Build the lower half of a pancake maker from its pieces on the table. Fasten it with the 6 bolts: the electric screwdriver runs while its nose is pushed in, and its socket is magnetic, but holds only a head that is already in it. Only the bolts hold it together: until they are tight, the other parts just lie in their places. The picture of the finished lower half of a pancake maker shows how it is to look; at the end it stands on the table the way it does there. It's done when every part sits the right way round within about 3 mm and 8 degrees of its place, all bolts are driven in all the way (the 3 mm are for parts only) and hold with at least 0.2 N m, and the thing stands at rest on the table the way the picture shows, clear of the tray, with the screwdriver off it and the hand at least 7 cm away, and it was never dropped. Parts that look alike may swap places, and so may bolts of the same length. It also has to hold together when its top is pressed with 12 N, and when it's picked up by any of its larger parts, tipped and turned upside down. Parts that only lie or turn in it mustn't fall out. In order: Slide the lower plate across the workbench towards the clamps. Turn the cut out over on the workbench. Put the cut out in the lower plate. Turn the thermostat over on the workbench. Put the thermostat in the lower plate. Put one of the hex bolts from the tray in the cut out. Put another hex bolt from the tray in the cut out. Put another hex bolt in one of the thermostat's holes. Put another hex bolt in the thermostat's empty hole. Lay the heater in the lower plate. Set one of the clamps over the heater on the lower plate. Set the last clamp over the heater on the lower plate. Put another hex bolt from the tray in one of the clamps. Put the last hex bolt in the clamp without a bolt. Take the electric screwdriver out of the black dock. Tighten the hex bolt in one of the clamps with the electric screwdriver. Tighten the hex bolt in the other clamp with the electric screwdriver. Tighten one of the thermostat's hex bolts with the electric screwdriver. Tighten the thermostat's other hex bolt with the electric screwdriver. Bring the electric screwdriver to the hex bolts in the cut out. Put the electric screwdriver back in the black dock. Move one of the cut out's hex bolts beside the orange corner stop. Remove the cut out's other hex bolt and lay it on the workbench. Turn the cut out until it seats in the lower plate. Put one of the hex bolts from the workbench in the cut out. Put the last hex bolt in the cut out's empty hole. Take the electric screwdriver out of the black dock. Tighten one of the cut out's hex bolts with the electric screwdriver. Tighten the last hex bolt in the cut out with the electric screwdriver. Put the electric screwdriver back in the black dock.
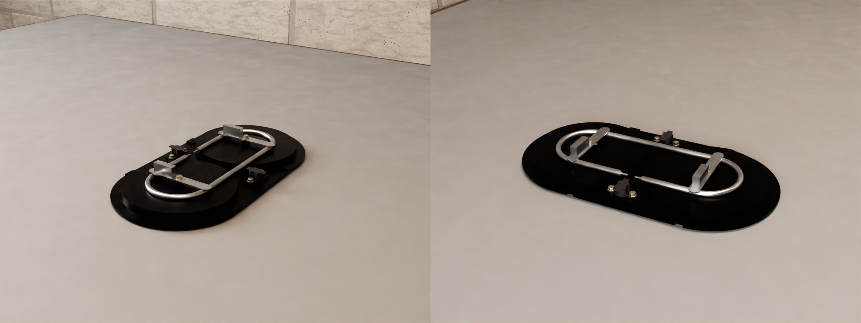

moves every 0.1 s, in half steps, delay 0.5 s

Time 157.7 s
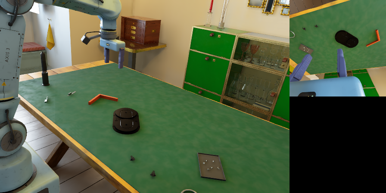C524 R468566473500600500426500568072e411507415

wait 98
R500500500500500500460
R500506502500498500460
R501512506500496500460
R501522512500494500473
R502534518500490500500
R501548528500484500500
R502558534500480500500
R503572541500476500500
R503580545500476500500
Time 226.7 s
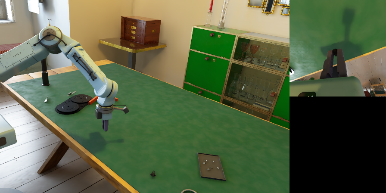C524 R464645474500600501547501412011e403555504

B500540499
B500534500
B500525500
B500516500
hold
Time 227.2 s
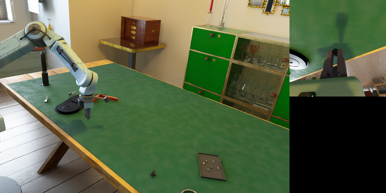C524 R438645498500600500547500412011e375555530

hold
hold
hold
hold
hold
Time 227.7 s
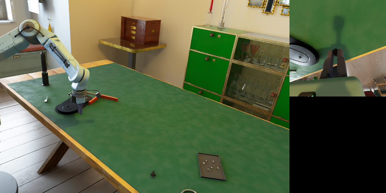C524 R430645506500600501547500412011e366555538

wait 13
R500500504500502500500
R497500510500506500500
R496500520500510500500
R494500532500518500500
R491500543500526500500
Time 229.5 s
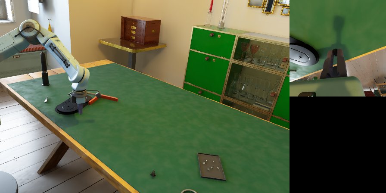C524 R430645506500600501547501412011e366555538

R490500553500530500500
R489500561500534500500
R487500563500536500500
R487500565500536498500
R487500563500536500500
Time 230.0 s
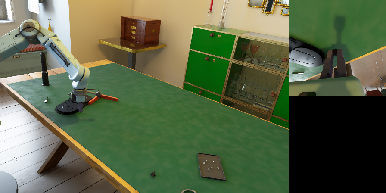C524 R428645513500600501534501406011e363556544

R489500563500536500500
R489500563500536500500
R487506561498536500500
R490512557498534500500
R491524543500524500500
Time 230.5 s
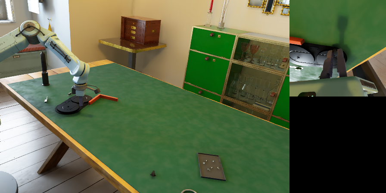C524 R425645528501600501504501400011e358559555

R495534526500514498500
R499534510
R500526504
R500514500
hold
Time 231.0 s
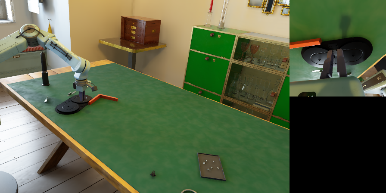C524 R422647545500600500471500404011e350565567

hold
R500500500
hold
hold
hold
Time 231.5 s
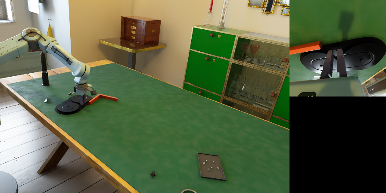C524 R422654547501600500468500405011e350570571

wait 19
R500502498500502502500
R498504498
R498506500
R498506500
R500506500
hold
hold
hold
hold
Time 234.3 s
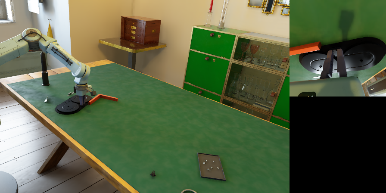C524 R421654547500600499467500406011e350571570

hold
R500502500
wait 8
R498502502
hold
hold
hold
hold
hold
hold
hold
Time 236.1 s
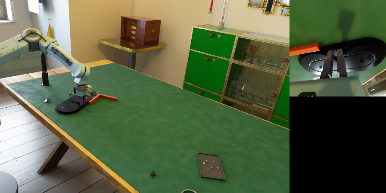C524 R421655547501600499467500406011e350571571

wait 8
R498502502502500500514
R498502502502500500506
hold
hold
hold
hold
hold
hold
hold
